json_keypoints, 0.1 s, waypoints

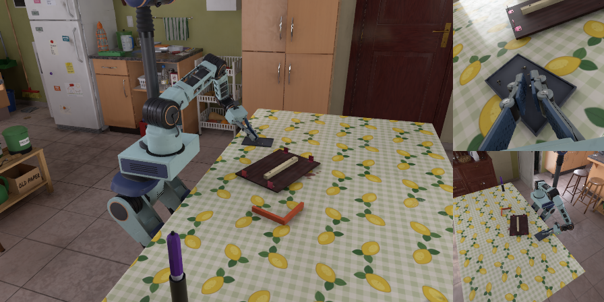R 255 472 31, 73 -46 -50, -53 -85 0, 10. Base. Camera 677 -1083 726, -31 85 -43, 94 33 -3
{"arm": {"points": [166.7, 526.5, 91.4, 262.8, 484.5, 31.1, 247.0, 459.0, 31.2]}, "base": [0.0, 0.0, 0.000]}

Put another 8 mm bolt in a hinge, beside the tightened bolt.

{"arm": {"points": [166.7, 526.4, 84.5, 262.8, 484.5, 24.1, 247.0, 459.0, 24.2]}, "base": [-0.5, -0.2, 0.000]}
